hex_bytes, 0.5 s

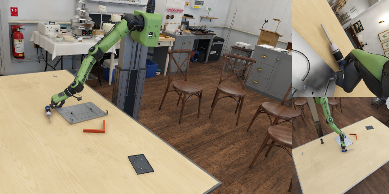R -500 879 1598, -34 91 24, -77 -12 -63, 0, tips 18 37 106, 19 53 108, 7 45 63, -10 43 56. Base. Camera 1657, 6 40 91, 99 -15 0

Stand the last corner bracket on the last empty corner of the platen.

800800800800800800F727F47F97FC7F08458008007F58818007EA86E800800800
